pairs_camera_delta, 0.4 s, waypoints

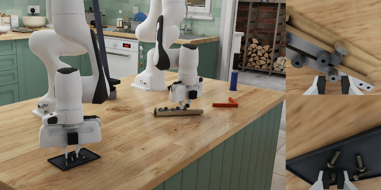R -237 198 1179, 3 99 10, 94 -6 34, 11. L 198 50 1662, -4 96 27, 73 -15 66, 24. Camera 1295, 3 -96 -27

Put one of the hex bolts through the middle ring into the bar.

R: position x=+11 y=-34 z=+4 rotation rx=+1.8 ry=-1.1 rz=+0.3 grip=-11 | L: position x=+12 y=-43 z=-5 rotation rx=+0.3 ry=+0.1 rz=-0.3 grip=+36
